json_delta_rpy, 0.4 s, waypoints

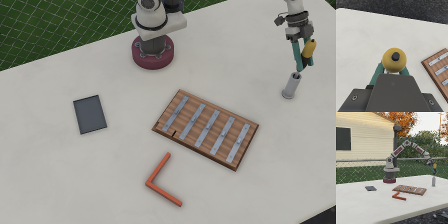R 410 383 177, 62 4 -79, 7 -100 0, 33. Camera 942 -368 1071, -51 23 -83, 42 91 0

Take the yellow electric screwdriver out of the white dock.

{"arm": {"position": {"x": -1.2, "y": -8.1, "z": 66.6}, "rotation": {"roll": 0.0, "pitch": -0.1, "yaw": 0.0}, "grip": 0.00}}
